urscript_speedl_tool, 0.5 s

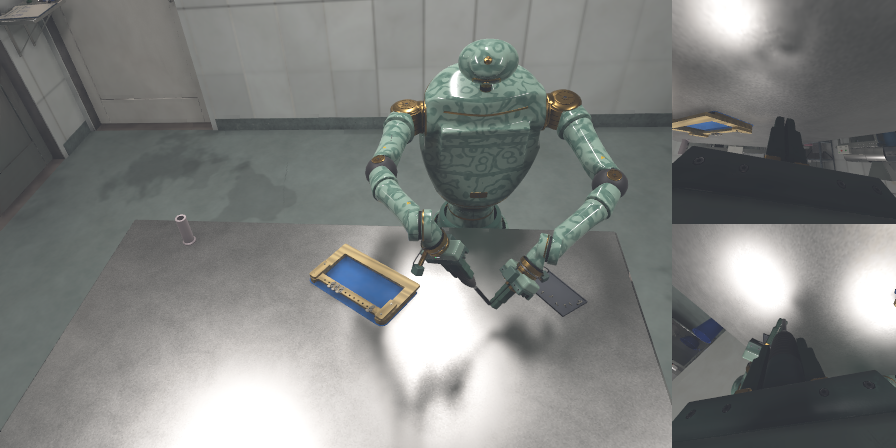R 219 1066 963, 52 85 -2, -70 44 57, 35. L 317 1202 964, -66 71 -24, 21 -14 -97, 2. Base. Camera 1282, -7 66 74, 99 11 0

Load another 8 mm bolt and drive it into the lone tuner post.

speedl(in_tool([0.000, 0.000, -0.002, 0.00, 0.00, 0.00]), a=5) # right
rq_move(196) # right
speedl(in_tool([0.001, 0.000, -0.001, 0.02, 0.01, 0.01]), a=5) # left
rq_move(220) # left
set_base([0.000, 0.000, 0.000])
